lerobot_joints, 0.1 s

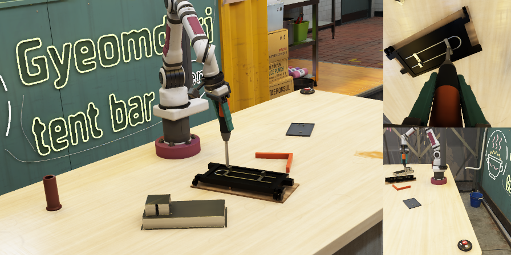R joints 23 18 107 -3 69 -128, 352 -87 197, 5 24 -97, -97 23 0, 34. Camera 1545 -1274 748, -72 63 -31, 67 74 -7
{"j1.pos": 23.1, "j2.pos": 17.9, "j3.pos": 106.6, "j4.pos": -3.0, "j5.pos": 69.4, "j6.pos": -127.8, "grip.pos": 43}

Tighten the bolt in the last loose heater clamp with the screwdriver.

{"j1.pos": 23.2, "j2.pos": 18.2, "j3.pos": 107.4, "j4.pos": -2.4, "j5.pos": 68.0, "j6.pos": -127.8, "grip.pos": 30}
